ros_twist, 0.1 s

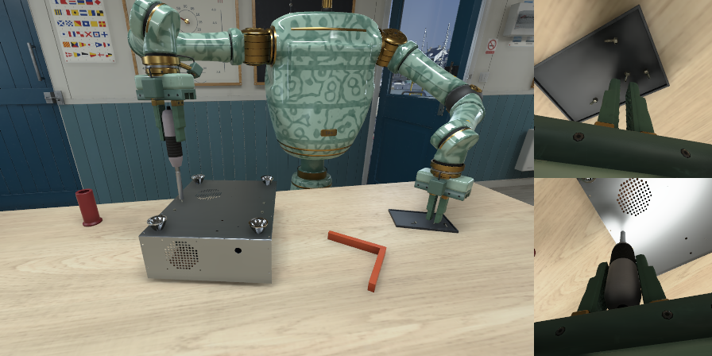R 417 -470 265, 1 0 -100, 49 87 1, 31. L 471 178 28, -1 1 -100, 88 47 0, 9. Base. Camera 980 -355 364, -92 15 -35, 16 99 -1

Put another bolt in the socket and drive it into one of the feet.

right_twist: {linear: {x: -0.007, y: -0.005, z: -0.006}, angular: {x: 0.00, y: 0.00, z: 0.00}}
right_gripper: {position: 0.000}
left_twist: {linear: {x: 0.000, y: 0.000, z: 0.000}, angular: {x: 0.00, y: 0.00, z: 0.00}}
left_gripper: {position: 0.010}
cmd_vel: {linear: {x: 0.000, y: 0.000}, angular: {z: 0.00}}
